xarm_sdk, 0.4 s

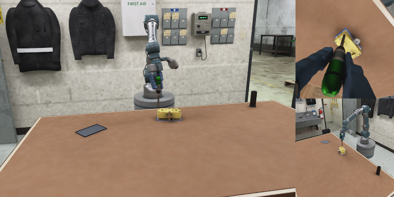R 434 198 193, 19 25 -95, -78 62 1, 30. Base. Camera 1818 651 550, -89 -35 -28, -36 93 -2
arm.set_servo_cartesian([434.0, 197.6, 193.0, 179.6, 18.2, -128.7])
arm.set_gripper_position(279)
base.move(0.0, 0.0, 0.0)

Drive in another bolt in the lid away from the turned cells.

arm.set_servo_cartesian([433.7, 198.7, 201.7, 179.6, 18.2, -128.6])
arm.set_gripper_position(4)
